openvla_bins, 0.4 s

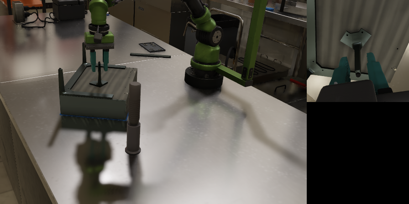R -191 -124 1242, -5 90 44, 96 -8 28, 31. Camera 604, 5 -89 -44

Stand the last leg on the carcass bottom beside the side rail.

128 128 128 128 128 128 1
